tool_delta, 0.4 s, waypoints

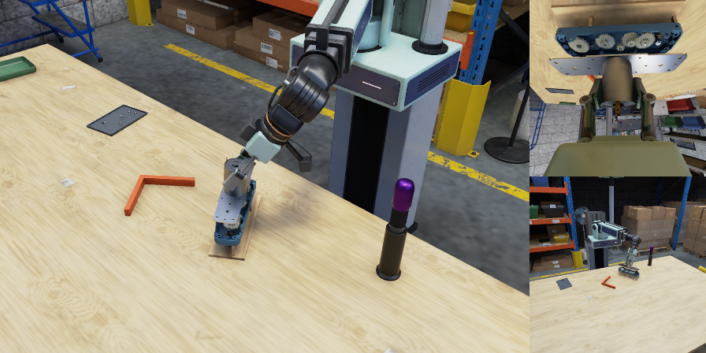R -61 621 876, -58 81 10, -16 0 -99, 47. Base. Camera 753, 0 58 81, 100 0 0

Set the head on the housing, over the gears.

R514497512500496500490
